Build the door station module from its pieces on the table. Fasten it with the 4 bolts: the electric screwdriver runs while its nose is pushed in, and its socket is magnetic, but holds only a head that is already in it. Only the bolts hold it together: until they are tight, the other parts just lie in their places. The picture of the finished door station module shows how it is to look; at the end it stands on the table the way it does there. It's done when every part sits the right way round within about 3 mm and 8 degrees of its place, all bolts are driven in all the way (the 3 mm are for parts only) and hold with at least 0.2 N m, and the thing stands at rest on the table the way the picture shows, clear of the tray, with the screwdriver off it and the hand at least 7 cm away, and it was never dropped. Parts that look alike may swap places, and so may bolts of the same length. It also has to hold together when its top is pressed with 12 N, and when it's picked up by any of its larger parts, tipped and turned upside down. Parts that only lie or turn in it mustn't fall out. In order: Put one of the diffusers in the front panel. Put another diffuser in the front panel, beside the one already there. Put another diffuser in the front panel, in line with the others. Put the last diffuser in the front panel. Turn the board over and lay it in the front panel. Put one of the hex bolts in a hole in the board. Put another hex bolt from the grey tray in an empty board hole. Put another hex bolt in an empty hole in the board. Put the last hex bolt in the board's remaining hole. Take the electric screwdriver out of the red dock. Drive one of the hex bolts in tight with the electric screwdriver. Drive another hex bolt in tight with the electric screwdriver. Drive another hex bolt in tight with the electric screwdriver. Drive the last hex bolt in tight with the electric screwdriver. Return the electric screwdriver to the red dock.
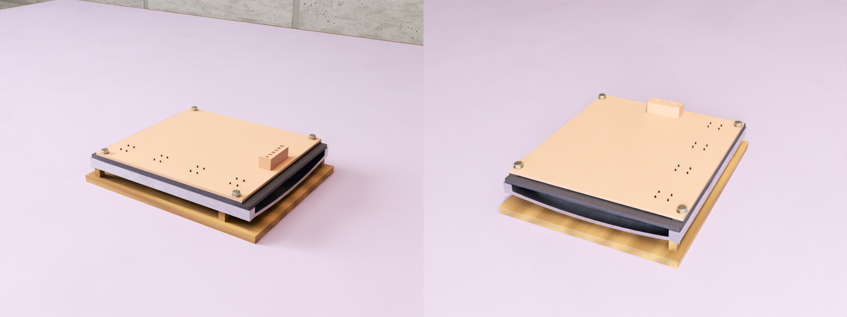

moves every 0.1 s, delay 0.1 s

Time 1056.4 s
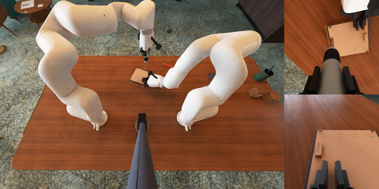C565 R506682373416539537540500592010e575560320 L511632397501600500442501419031e435560322

hold
hold
hold
hold
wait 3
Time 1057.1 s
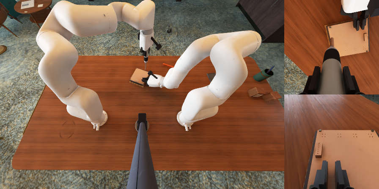C565 R506682373416539537540500592010e575560320 L511632397501600500442501419031e435560322

hold
hold
hold
hold
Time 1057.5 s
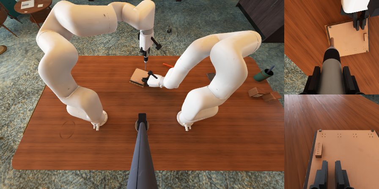C565 R506682373416539537540500592010e575560320 L511632397501600500442501419031e435560322

hold
hold
hold
hold
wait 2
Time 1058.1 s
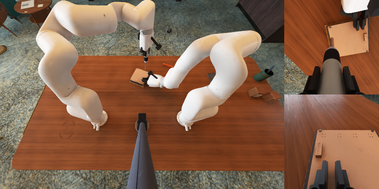C565 R506682373416539537540500592010e575560320 L511632397501600500442501419031e435560322

hold
hold
hold
hold
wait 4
